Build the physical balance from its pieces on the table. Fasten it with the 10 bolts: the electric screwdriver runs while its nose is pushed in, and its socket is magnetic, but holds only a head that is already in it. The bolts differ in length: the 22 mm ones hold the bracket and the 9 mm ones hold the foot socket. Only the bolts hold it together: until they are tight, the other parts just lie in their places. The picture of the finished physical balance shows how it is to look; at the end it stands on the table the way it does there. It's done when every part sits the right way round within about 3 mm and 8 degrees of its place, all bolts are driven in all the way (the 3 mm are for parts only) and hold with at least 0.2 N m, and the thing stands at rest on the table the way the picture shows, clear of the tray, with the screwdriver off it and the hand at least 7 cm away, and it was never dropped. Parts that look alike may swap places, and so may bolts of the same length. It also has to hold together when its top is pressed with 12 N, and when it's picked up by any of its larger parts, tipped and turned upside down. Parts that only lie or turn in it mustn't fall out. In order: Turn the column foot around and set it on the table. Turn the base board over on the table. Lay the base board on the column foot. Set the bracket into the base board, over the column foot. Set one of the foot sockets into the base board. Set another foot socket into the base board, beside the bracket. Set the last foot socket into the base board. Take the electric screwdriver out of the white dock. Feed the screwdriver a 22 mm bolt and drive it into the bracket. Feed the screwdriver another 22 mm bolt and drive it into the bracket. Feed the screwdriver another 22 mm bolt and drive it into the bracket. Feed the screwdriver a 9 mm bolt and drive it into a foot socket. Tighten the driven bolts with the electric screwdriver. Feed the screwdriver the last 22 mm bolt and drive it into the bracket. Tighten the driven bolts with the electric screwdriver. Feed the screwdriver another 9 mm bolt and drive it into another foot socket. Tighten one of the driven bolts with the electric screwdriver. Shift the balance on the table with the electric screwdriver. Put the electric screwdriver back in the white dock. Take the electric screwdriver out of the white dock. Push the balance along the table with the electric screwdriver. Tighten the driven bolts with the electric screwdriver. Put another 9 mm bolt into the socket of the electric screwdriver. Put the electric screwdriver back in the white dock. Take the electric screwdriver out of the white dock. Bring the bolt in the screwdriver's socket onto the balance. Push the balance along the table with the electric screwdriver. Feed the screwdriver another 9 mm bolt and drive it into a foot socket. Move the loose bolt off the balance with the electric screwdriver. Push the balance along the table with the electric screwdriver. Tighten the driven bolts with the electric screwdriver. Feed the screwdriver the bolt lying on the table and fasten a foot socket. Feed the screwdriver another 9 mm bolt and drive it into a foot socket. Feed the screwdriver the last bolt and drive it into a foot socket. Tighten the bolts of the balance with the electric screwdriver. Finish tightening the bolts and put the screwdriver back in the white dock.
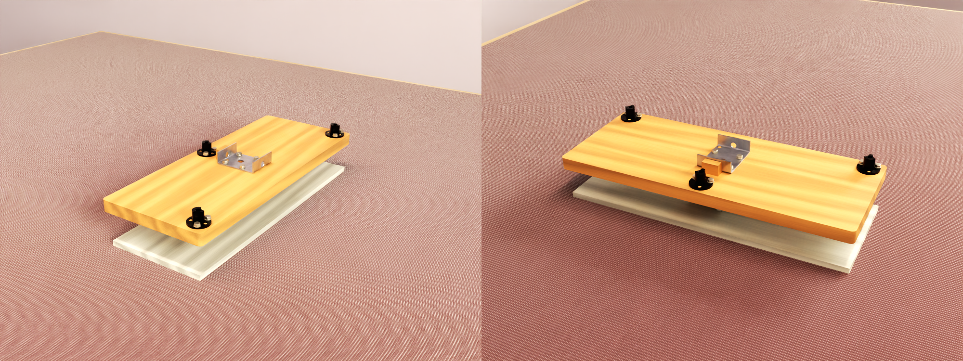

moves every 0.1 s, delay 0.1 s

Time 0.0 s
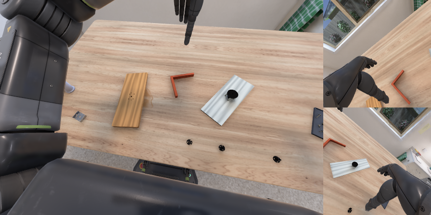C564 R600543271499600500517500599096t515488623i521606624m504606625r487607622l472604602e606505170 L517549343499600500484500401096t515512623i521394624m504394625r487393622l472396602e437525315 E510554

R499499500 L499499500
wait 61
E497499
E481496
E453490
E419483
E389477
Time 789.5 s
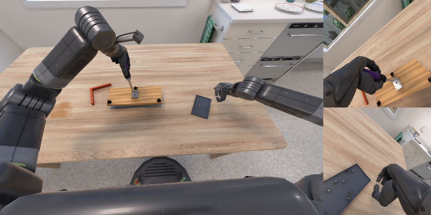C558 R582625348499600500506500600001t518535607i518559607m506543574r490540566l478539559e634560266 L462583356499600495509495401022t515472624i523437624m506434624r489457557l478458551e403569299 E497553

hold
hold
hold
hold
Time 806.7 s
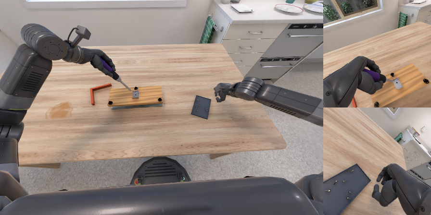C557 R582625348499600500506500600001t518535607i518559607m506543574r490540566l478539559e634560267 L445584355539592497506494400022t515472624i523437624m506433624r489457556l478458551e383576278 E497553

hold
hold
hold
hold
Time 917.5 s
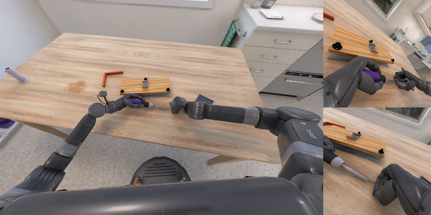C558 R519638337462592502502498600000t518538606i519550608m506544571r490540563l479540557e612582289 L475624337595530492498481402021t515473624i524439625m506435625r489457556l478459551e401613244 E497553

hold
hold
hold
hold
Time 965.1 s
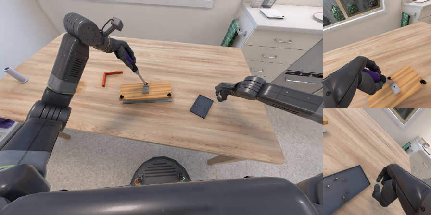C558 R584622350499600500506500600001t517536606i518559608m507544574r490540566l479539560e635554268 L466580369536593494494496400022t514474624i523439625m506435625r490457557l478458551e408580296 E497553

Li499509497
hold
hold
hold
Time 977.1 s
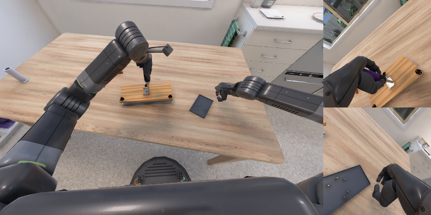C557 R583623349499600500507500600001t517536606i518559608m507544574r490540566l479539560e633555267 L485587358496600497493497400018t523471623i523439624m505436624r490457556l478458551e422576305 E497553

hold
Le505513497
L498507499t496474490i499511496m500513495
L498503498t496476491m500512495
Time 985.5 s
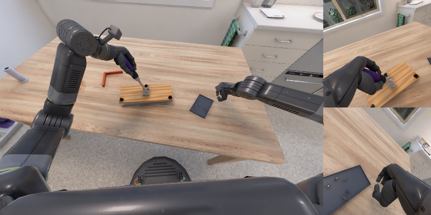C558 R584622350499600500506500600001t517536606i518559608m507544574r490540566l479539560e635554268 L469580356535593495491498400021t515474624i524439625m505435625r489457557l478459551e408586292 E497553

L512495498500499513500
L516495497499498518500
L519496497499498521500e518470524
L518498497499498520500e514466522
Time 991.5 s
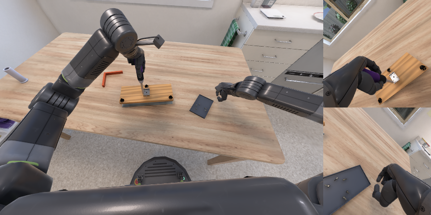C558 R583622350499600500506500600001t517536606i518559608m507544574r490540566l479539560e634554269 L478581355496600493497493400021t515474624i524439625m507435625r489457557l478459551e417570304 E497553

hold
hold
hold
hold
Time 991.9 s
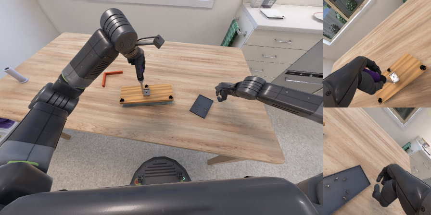C558 R583622350499600500506500600001t517536606i518559608m507544574r490540566l479539560e634554269 L478581355496600493497493400021t515474624i524439625m506435625r489457557l478459551e417570304 E497553

hold
hold
hold
hold
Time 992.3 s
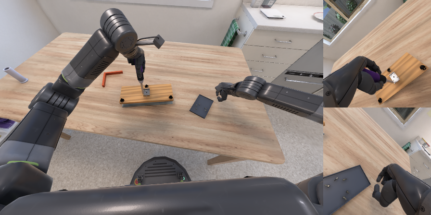C558 R583622350499600500506500600001t517536606i518559608m507544574r490540566l479539560e634554269 L478581355496600493497493400021t515474624i524439625m506435625r489457557l478459551e417570304 E497553

Lt500479493
hold
L500498501e499494502
L501498504
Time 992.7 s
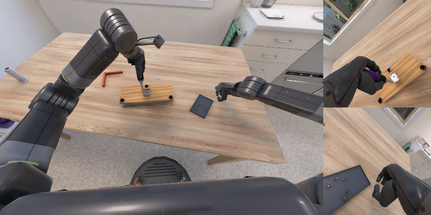C558 R583622350499600500506500600001t517536606i518559608m507544574r490540566l479539560e634554269 L478581355496600493497493400021t515474624i524439625m506435625r489457557l478459551e417570304 E497553

L501501505e498491502
L502504503
L500505502
L500505500e499500499
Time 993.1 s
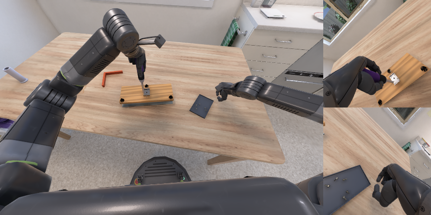C558 R583622350499600500506500600001t517536606i518559608m507544574r490540566l479539560e634554268 L479582357496600493497493400021t515474624i524439625m506435625r489457557l478459551e416567305 E497553

L499504499
L499501498
L499500498
hold
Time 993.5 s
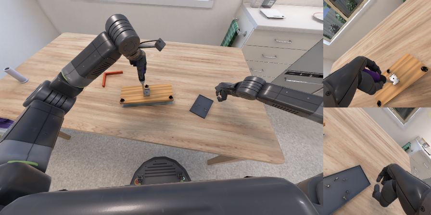C558 R583622350499600500506500600001t517536606i518559608m507544574r490540566l479539560e634555269 L479584357496600493497493400021t515474624i524439625m506435625r489457557l478459551e415568304 E497553

hold
hold
L499497499500500501500t499479493
L499499499t500473491i498512496m499515493
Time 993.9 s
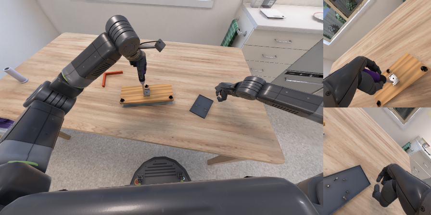C558 R583622350499600500506500600001t517536606i518559608m507544574r490540566l479539560e634554269 L479585357496600493497493400021t515474624i524439625m506435625r489457557l478459551e415568304 E497553

L499504499t500471489i498513495m499516492
L499508499
L498511499
L498511499
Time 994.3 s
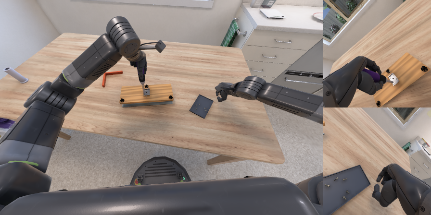C558 R586625346499600500506500600001t517536606i518559608m507544574r490540566l479539560e636558264 L482589354496600493497493400020t515474624i524440624m505436624r489457557l478459551e417572301 E497553

hold
Lt493472489i497513495
hold
hold
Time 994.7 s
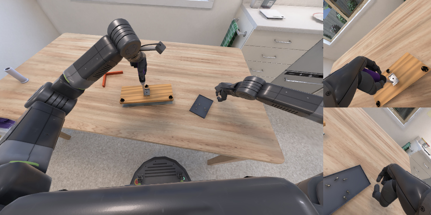C557 R583623349499600500507500600001t517536606i518559608m507544574r490540566l479539560e633555267 L479587357496600494497494400020t519473623i524440624m505437624r490457556l478459551e414570305 E497553

hold
L498507498t494473491i498511496m501514494
L498504499t494475491i498510496m501513494
L498501499t493476492i498510497m501512495
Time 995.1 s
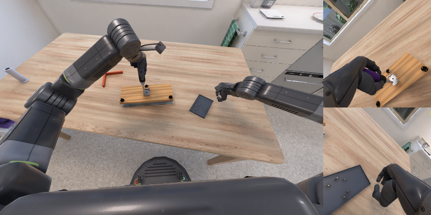C557 R583623349499600500507500600001t517536606i518559608m507544574r490540566l479539560e633555267 L479587357496600494496493400020t518473623i523440624m505436624r490457556l478459551e414570305 E497553

L498499499t493477492i498509497
L499499498m500512495
Lt493477493
Lt493478493m500512495
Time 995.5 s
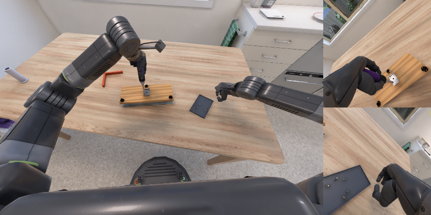C558 R586625346499600500506500600001t517536606i518559608m507544574r490540566l479539560e636558265 L481588354496600493497493400021t517474624i523440625m506436624r489457556l478458551e417572301 E497553

Lt493478493
Li499508497m500511495
Lt493478493
hold
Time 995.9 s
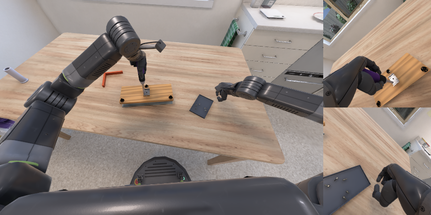C558 R586625346499600500506500600001t517536606i518559608m507544574r490540566l479539560e636558265 L482588354496600493497493400021t516474624i523440624m506436624r489457556l478458551e417572301 E497553

hold
Lt493478493
hold
hold
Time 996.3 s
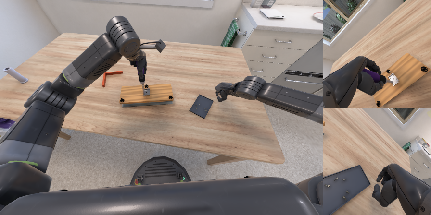C558 R586625346499600500506500600001t517536606i518559608m507544574r490540566l479539560e636558265 L482588354496600493497493400021t516474624i524440624m506436624r489457556l478458551e417572301 E497553

hold
Lt493478493
hold
hold
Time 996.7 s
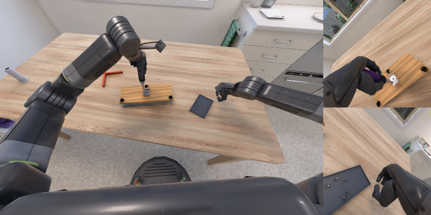C558 R586625346499600500506500600001t517536606i518559608m507544574r490540566l479539560e636558265 L482588354496600493497493400021t515474624i524440624m506436624r489457556l478458551e417572301 E497553

hold
hold
L497501499500500499500
L493501498500500497500
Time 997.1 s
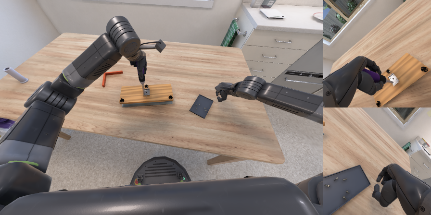C558 R586625346499600500506500600001t517536606i518559608m507544574r490540566l479539560e636558265 L482588354496600493497493400021t515474624i524440624m506436624r489457556l478458551e417572301 E497553

L489501498500500495500
L486501498500500492500
L484501497500501490500
L483502497501500490500
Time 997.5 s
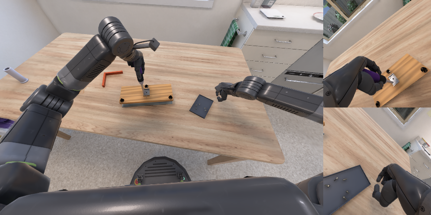C558 R586625346499600500506500600001t517536606i518559608m507544574r490540566l479539560e636558265 L479588354503600494496494400021t515475624i524440624m506436624r489457556l478458551e413574298 E497553

L483502498501500490500
L483503498501500490500i498507498
L483504498500500490500
L483504498500500490500
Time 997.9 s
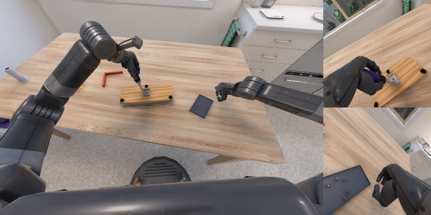C558 R583622350499600500506500600001t517536606i518559608m507544574r490540566l479539560e634555269 L471585357518598495496496400021t515475624i523440624m506436624r489456556l478458551e403575295 E497553

L484505498501500490500
L484505498501500490500
L486503498500500492500
L491499498500500496500m500511496
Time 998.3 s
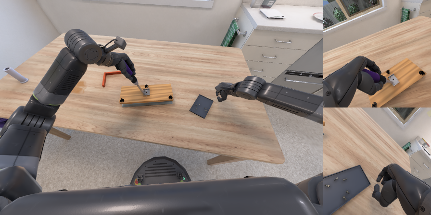C558 R583622350499600500506500600001t517536606i518559608m507544574r490540566l479539560e634555269 L465587356534594496495498400021t515475624i523440625m506436624r489456556l478458551e395580286 E497553

L495494498
L496487498500500500500
L497483499
L498482499
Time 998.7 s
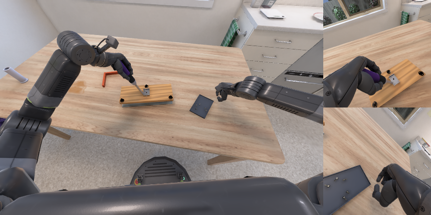C558 R584622350499600500506500600001t517536606i518559608m507544574r490540566l479539560e635554269 L463585356536593496495498400021t513475624i523441624m506435624r489456556l478458551e395580286 E497553

L499487499
L499492499
hold
hold
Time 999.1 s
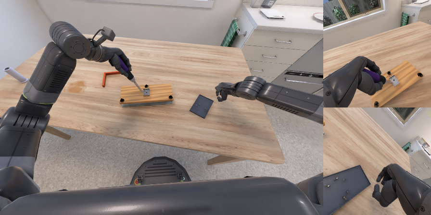C558 R584622350499600500506500600001t517536606i518559608m507544574r490540566l479539560e635554269 L463580356536593496495498400021t513475624i523441624m506435624r489456556l478458551e395577287 E497553

Lt496477493
hold
Lt497477493
L503497500501500502500
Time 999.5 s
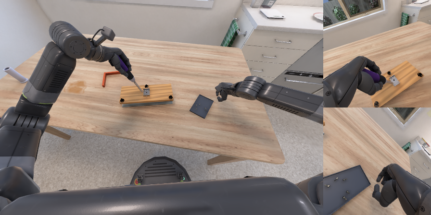C558 R584622350499600500506500600001t517536606i518559608m507544574r490540566l479539560e635554269 L463580356536593496495498400021t513475624i523441624m506435624r489456556l478458551e395577287 E497553

L507496501501500505500
L515495504501500510500
L522495507500499516500
L529495509501499519500
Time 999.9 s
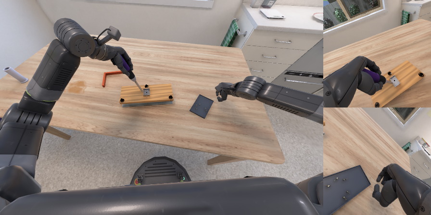C558 R584622350499600500506500600001t517536606i518559608m507544574r490540566l479539560e635555269 L467580358527596497496498400021t513475624i523441624m506435624r489456556l478458551e401574294 E497553

L531496509501499520500e536476531
L525499507501499517500m500512495
L517501504501499512500t498477493
L509503502501500507500
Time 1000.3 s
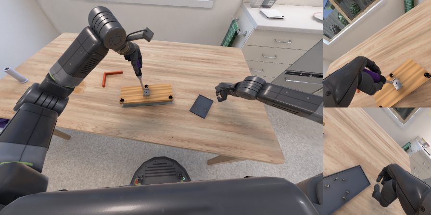C558 R584622350499600500506500600001t517536606i518559608m507544574r490540566l479539560e634554269 L477580361502600498498498400021t513475624i523441624m506435624r489456556l478458551e413566304 E497553

L503502500
hold
L499499499
hold
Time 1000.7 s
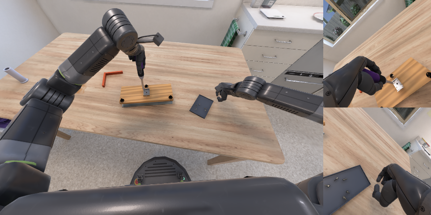C558 R583622350499600500506500600001t517536606i518559608m507544574r490540566l479539560e634555269 L478581362498600498497498400021t513475624i523441624m506435624r489456556l478458551e415566305 E497553

hold
hold
hold
hold
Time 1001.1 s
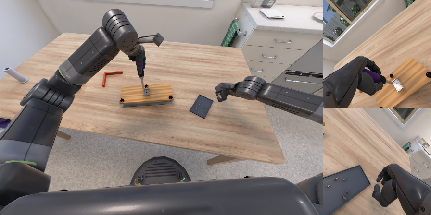C558 R583622350499600500506500600001t517536606i518559608m507544574r490540566l479539560e634555269 L478581362498600498497498400021t513475624i523441624m506435624r489456556l478458551e415566305 E497553

hold
Lt499477492
Lt499477493
hold
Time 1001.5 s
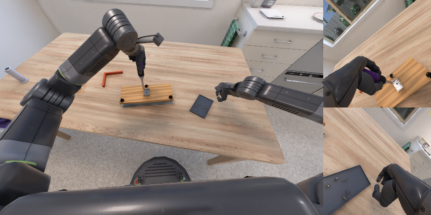C558 R583622350499600500506500600001t517536606i518559608m507544574r490540566l479539560e634555269 L478581362498600498497498400021t514475624i523441625m506435624r489456556l478458551e415566305 E497553

hold
hold
hold
hold
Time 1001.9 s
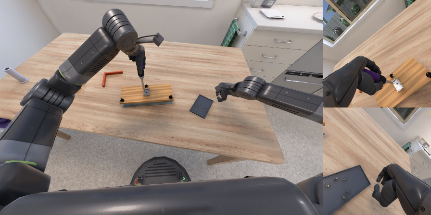C558 R583622350499600500506500600001t517536606i518559608m507544574r490540566l479539560e634555269 L478581362498600498497498400021t514475624i523441625m506435624r489456557l478458551e415566305 E497553

hold
hold
hold
Lt499477493
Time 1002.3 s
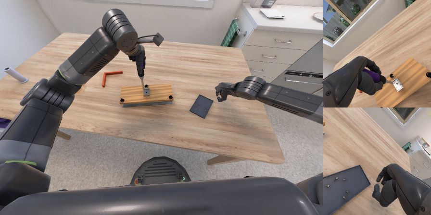C558 R583622350499600500506500600001t517536606i518559608m507544574r490540566l479539560e634555269 L478581362498600498497498400021t514475624i523441625m506435624r489456557l478458551e415566305 E497553

hold
hold
hold
hold
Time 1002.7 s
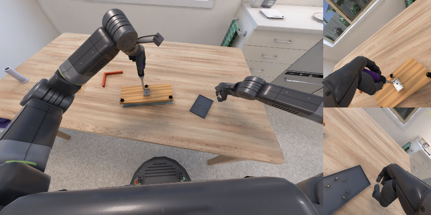C558 R583622350499600500506500600001t517536606i518559608m507544574r490540566l479539560e634555269 L478581362498600498497498400021t514475624i523441625m506435624r489456557l478458551e415566305 E497553

hold
hold
hold
hold
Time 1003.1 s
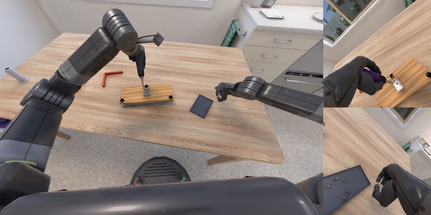C558 R583622350499600500506500600001t517536606i518559608m507544574r490540566l479539560e634555269 L478581362498600498497498400021t514475624i523441625m506435624r489456557l478458551e415566305 E497553

hold
hold
Lt500477493
hold
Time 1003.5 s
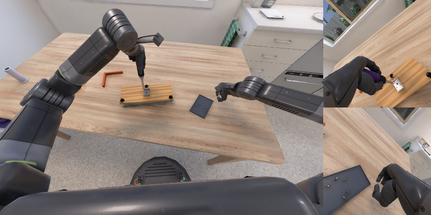C558 R583622350499600500506500600001t517536606i518559608m507544574r490540566l479539560e634555269 L478581362498600498497498400021t514475624i523441625m506435624r489456557l478458551e415566305 E497553

hold
hold
hold
hold
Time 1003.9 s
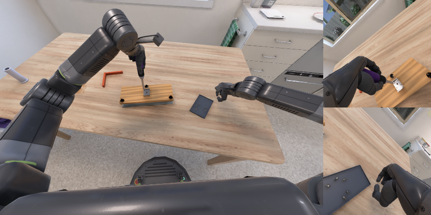C558 R583622350499600500506500600001t517536606i518559608m507544574r490540566l479539560e634555269 L478581362498600498497498400021t515475624i523440625m507435624r489456557l478458551e415566305 E497553

hold
hold
hold
hold
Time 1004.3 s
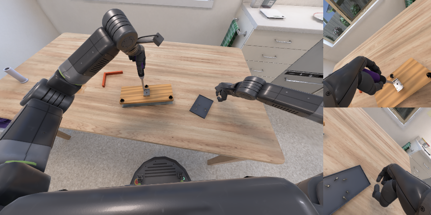C558 R583622350499600500506500600001t517536606i518559608m507544574r490540566l479539560e634555269 L478581362498600498497498400021t515475624i523440625m507435624r489456557l478458551e415566305 E497553

hold
hold
hold
hold
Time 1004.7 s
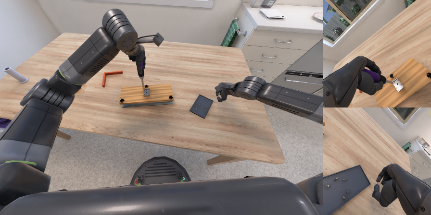C558 R583622350499600500506500600001t517536606i518559608m507544574r490540566l479539560e634555269 L478581362498600498497498400021t515475624i523440625m507435624r489456557l478458551e415566305 E497553

hold
hold
hold
hold
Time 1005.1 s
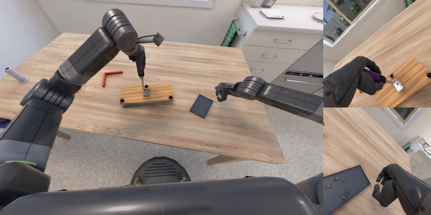C558 R583622350499600500506500600001t517536606i518559608m507544574r490540566l479539560e634555269 L478581362498600498497498400021t515475624i523440625m507435624r489456557l478458551e415566305 E497553

hold
hold
hold
hold
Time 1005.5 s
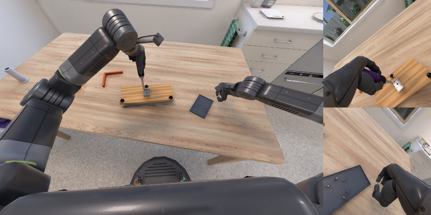C558 R583622350499600500506500600001t517536606i518559608m507544574r490540566l479539560e634555269 L478581362498600498497498400021t515475624i523440625m507435624r489456557l478458551e415566305 E497553

hold
hold
hold
hold
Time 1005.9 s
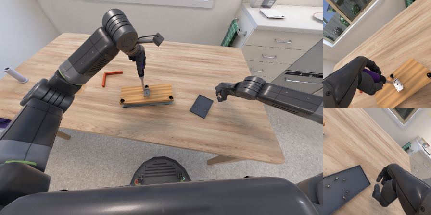C558 R583622350499600500506500600001t517536606i518559608m507544574r490540566l479539560e634555269 L478581362498600498497498400021t515475624i523440625m507435624r489456557l478458551e415566305 E497553

hold
hold
L499498498
L500499497
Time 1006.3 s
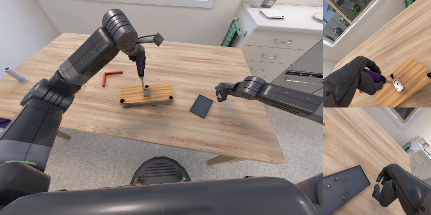C558 R583622350499600500506500600001t517536606i518559608m507544574r490540566l479539560e634555269 L478581362498600498497498400021t515475624i523440625m507435624r489456557l478458551e415566305 E497553

L500500496
L500503496i499506498
L500505496
L499505498
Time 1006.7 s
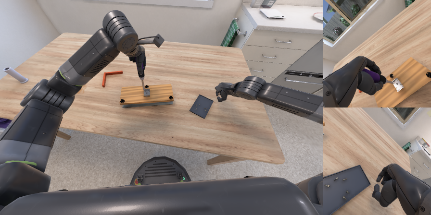C558 R583622350499600500506500600001t517536606i518559608m507544574r490540566l479539560e634555269 L479582361498600498497498400021t515475624i523440625m507435624r489456557l478458551e414567304 E497553

L499503499
L499501499
L499501499
hold
